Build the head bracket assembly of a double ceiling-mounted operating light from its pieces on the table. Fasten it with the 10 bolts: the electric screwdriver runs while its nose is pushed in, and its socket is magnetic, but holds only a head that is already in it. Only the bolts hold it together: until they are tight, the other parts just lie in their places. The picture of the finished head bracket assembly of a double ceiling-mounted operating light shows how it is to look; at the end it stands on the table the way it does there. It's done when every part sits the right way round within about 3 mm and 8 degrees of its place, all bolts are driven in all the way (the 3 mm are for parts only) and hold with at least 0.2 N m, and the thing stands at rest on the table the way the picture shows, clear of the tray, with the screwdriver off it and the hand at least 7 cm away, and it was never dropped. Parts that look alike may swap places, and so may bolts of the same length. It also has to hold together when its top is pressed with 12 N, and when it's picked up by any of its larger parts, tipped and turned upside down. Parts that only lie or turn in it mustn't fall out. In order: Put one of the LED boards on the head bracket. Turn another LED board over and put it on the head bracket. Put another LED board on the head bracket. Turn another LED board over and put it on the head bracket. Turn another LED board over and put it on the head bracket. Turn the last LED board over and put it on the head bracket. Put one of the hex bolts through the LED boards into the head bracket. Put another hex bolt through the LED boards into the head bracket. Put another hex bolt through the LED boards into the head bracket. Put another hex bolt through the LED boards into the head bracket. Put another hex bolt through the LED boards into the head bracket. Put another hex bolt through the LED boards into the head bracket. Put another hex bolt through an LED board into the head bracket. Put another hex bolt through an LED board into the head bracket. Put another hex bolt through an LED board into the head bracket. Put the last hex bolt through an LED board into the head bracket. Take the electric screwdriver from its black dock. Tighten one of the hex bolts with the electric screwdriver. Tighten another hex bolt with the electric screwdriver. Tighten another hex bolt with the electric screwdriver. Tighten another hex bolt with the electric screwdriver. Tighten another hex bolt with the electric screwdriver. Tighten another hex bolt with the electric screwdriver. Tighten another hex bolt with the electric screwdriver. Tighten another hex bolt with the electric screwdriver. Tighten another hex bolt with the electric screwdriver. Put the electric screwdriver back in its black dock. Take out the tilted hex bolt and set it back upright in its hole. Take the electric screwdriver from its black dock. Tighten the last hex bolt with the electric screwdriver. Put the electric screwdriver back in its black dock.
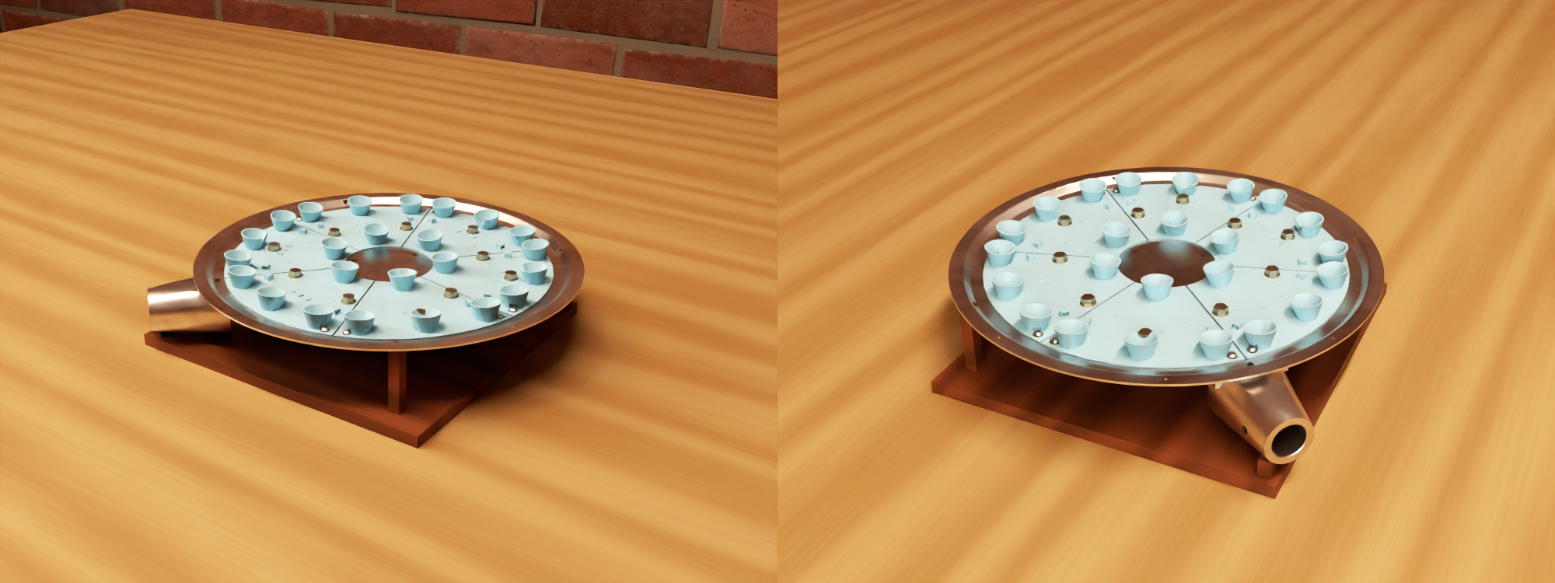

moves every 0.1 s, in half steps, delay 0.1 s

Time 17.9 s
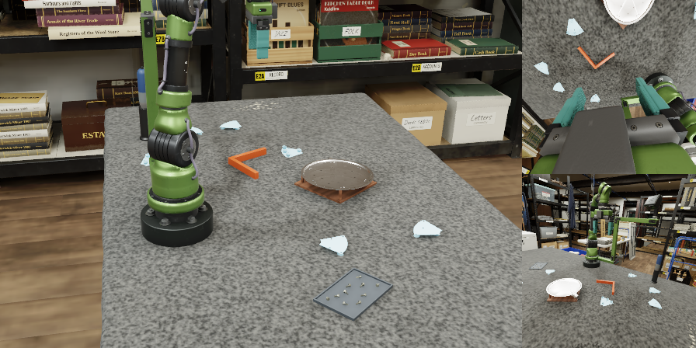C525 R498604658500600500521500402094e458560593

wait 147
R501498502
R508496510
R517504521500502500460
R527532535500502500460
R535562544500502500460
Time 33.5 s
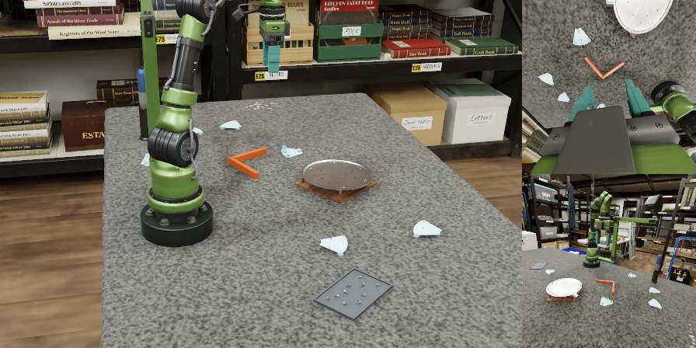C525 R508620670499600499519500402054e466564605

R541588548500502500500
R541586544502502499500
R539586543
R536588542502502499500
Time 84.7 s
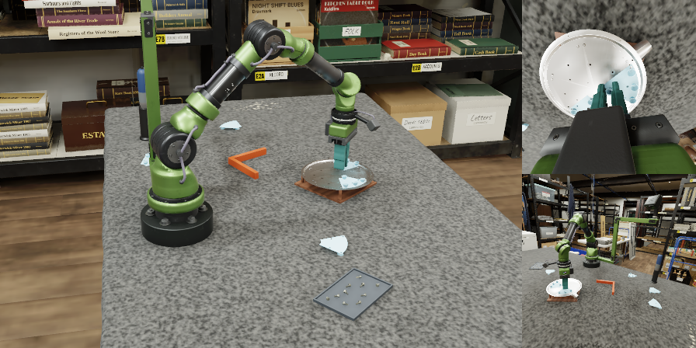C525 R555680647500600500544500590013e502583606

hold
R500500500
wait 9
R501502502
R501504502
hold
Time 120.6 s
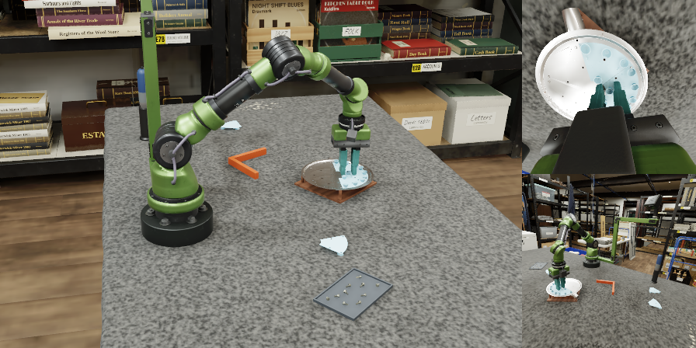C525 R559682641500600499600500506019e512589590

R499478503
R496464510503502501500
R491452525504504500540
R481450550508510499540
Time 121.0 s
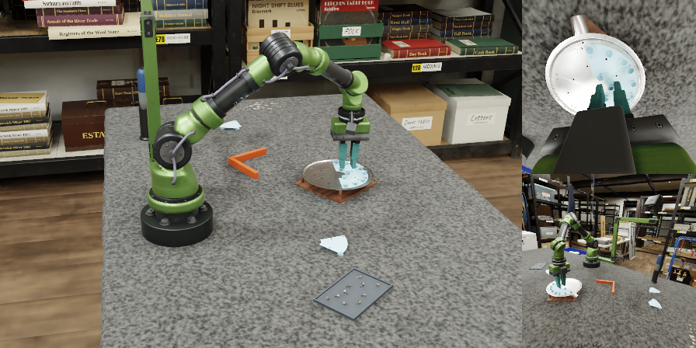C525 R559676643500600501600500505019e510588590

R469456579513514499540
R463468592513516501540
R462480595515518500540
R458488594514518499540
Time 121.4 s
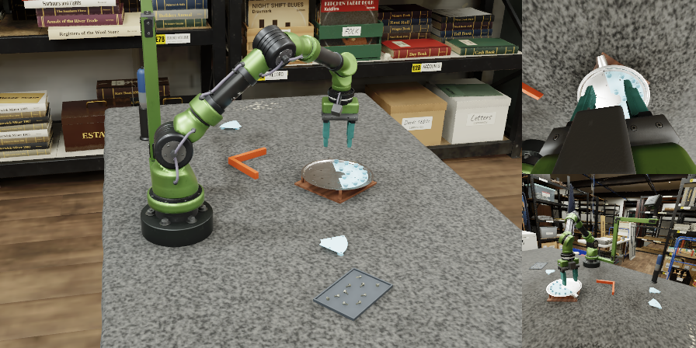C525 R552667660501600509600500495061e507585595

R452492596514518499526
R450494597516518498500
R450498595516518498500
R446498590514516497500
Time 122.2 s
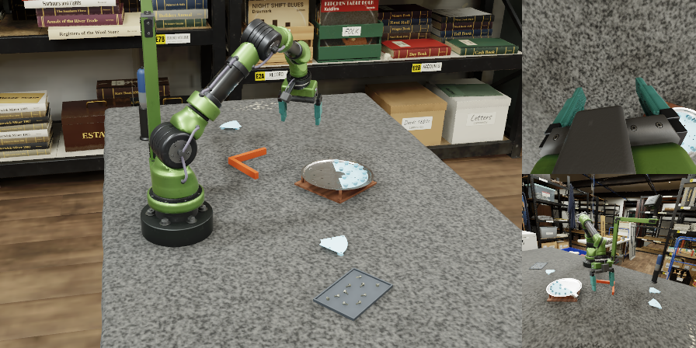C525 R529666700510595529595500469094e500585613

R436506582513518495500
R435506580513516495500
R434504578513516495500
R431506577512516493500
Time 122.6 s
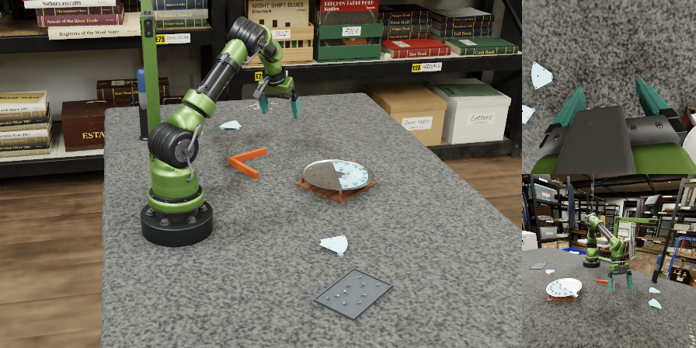C525 R515667718518592536590499457094e491586624

R431506575512516493500
R430510573512514493500
R429514571510514494500e448530553
R424522569510516494500
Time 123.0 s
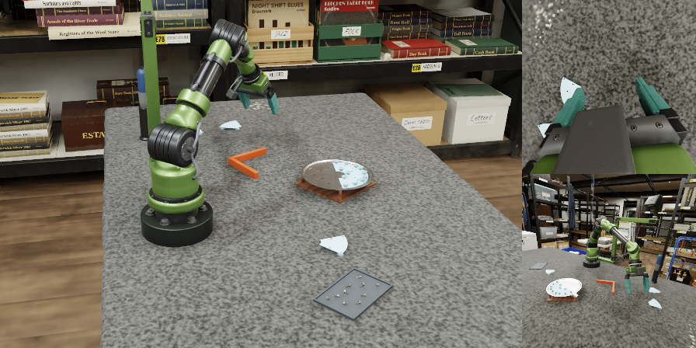C525 R500669734527587541585499447094e480590637

R423530567510516494500e454552553
R429538558510512494500e470562549
R441548547509510494500e478564541
R461546531507508495500e486554529
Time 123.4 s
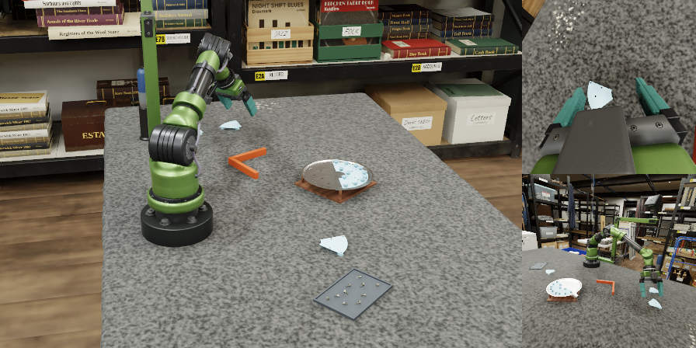C525 R484676748535583544578499438094e470601648

R480540514
R493524505e503520507
hold
hold
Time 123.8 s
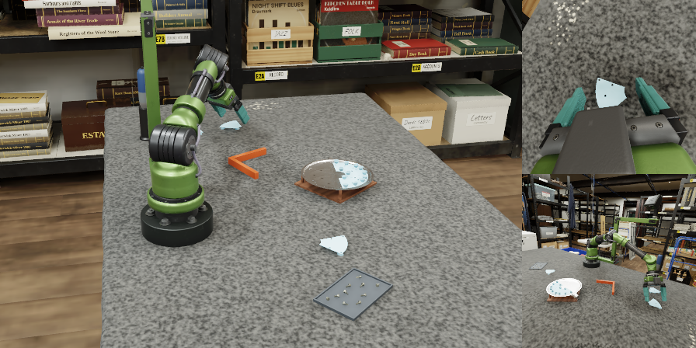C525 R480683751538581544577499436094e468609653

hold
R500500500
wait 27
R497510499500498500500
R495520498500496500500
R497520499
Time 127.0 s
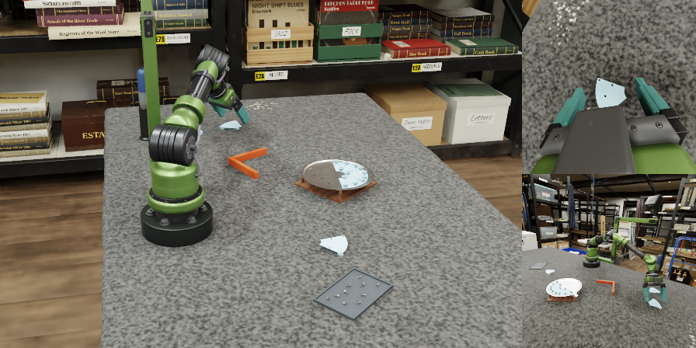C525 R479684751538581545577499436094e468610653

R500516500
R500514500
R497512499
R498506501
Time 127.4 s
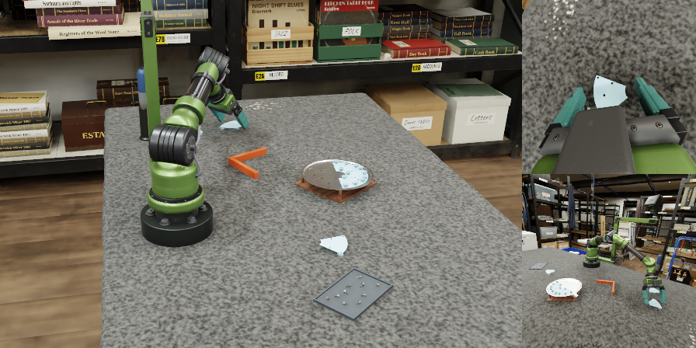C525 R479688751537581545578499437094e469611653

R500502500
hold
hold
Re486492501
hold
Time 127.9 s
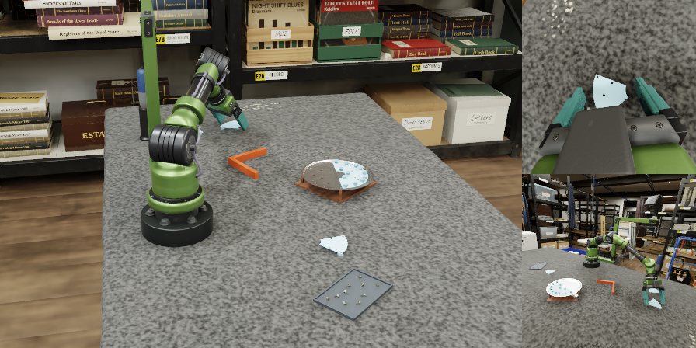C525 R479688751537581545578499437094e469612653

hold
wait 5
R500500500500500500466
hold
hold
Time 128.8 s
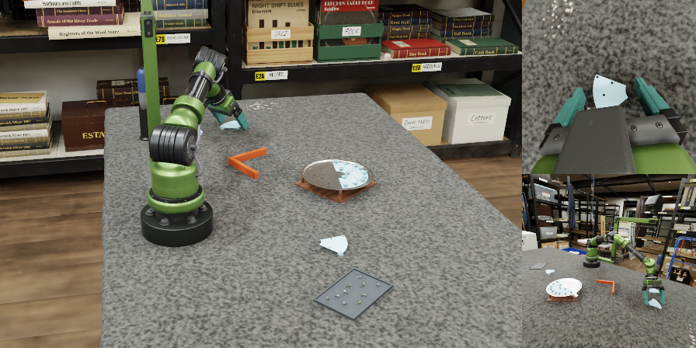C525 R479688751537581545578499437094e467611654

hold
hold
hold
hold
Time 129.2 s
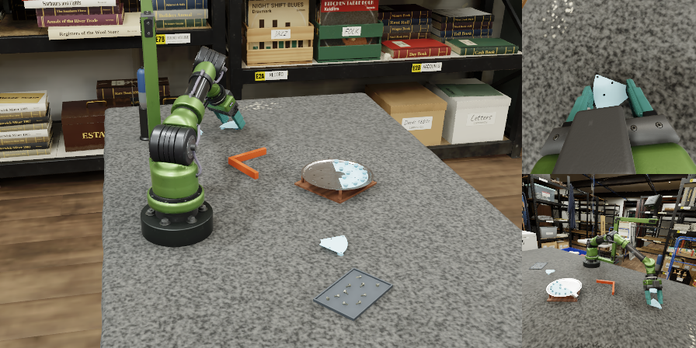C525 R479688751537581545578499437062e467611654

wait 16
R500490500
R499480498e509490494
R500466485500504500500e516476487
R501458465500512500500e521460477
R503464436500522500500e526450468
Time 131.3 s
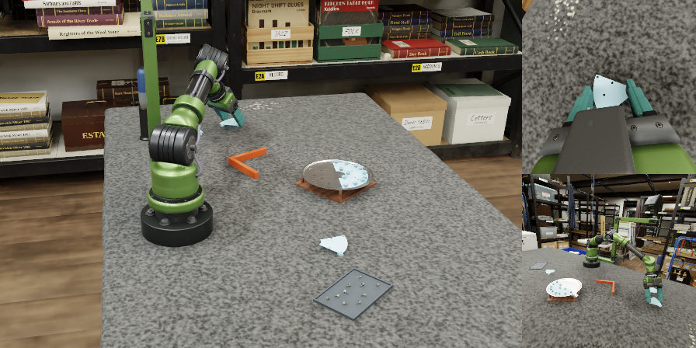C525 R479684749538581545577499437062e468608652

R502476413500528500500e530448462
R500488403500530500500
R500496401500532500500e504452466
R501502399498534501500
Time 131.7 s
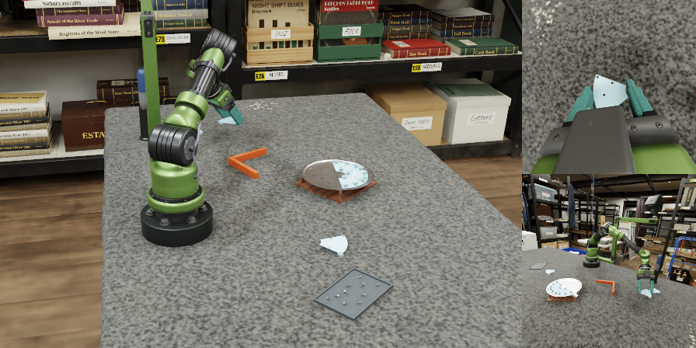C525 R479678732545581538564500423062e473596644

R501506400498534501500
R503520411498530501500
R503532426498526501500
R501536452498516501500
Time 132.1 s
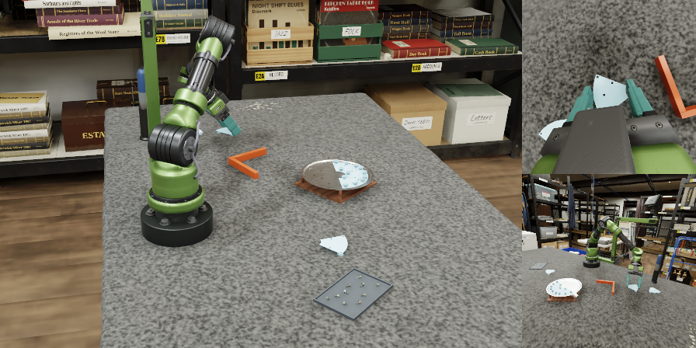C525 R479680712552581526545500411062e473588638

R498534479497508499500
R500528494
R499518498500500500532
R500510500
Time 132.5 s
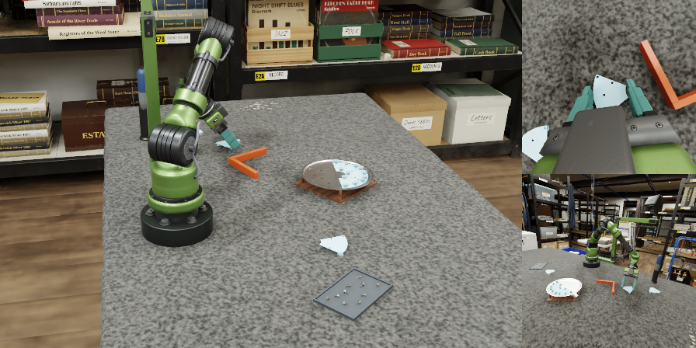C525 R479687705555581521537499407062e472589640

hold
R500500500
hold
hold
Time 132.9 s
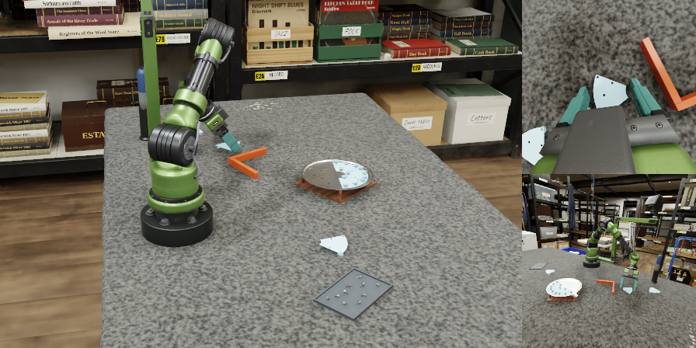C525 R479688705554581522538499407085e472590640

hold
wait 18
R500496500
R500488500
R500480500500504500500
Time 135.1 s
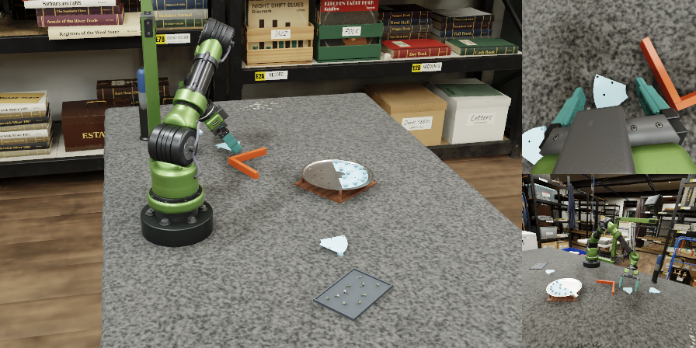C525 R479688705554581522538499407094e472590640

R500476500499514503500
R499476503500526504500
R499482503498542507500e500520517
R498490505498556507500e508538527
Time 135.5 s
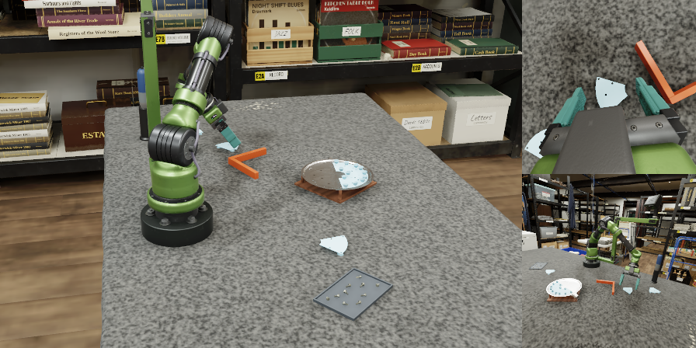C525 R479683705555582516528500404094e471589639

R497494503499562509500
R495496504502562510500e503544529
R495498504502562510500
R496500501502564510500
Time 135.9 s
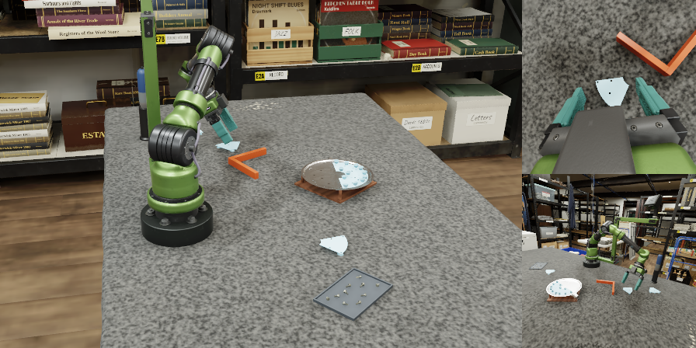C525 R478681706551586492484500401094e472597645

R494500502504564509500e498538522
R495500504505562507500e509544518
R498502505507562506500
R495504504507562506500
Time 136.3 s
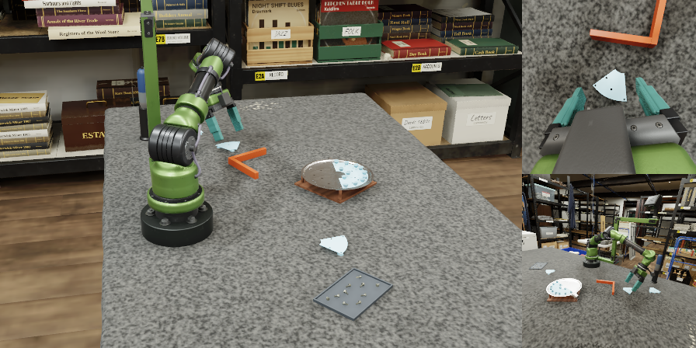C525 R477681707536589473440499420094e472606650

R495508504507558506500
R495510504508550503500
R497514503505536502500e516520502
R497514503503522501500
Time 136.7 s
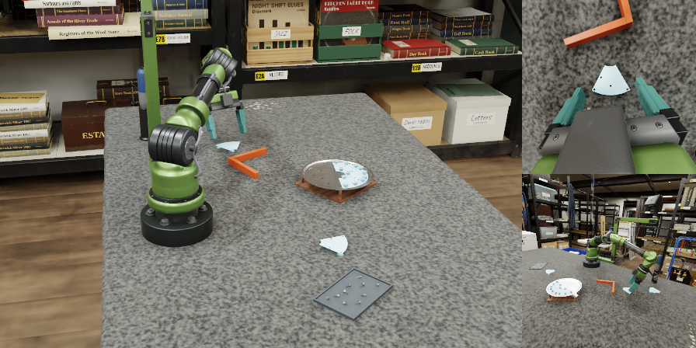C525 R476683708518592465412500453094e474612652

R500510500503510501500
hold
R500500500
hold
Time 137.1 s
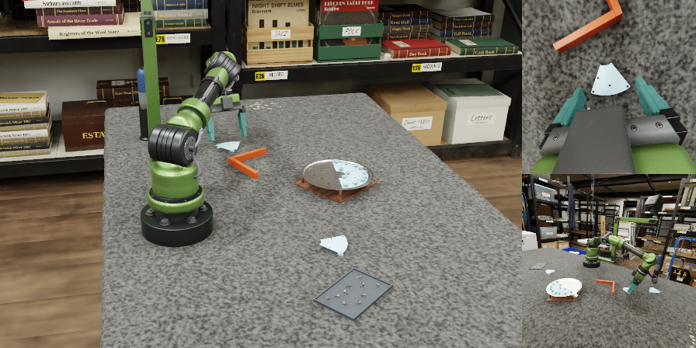C525 R476685708514593466407500463094e476614652

hold
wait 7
R500506500
R500514500
R500518500
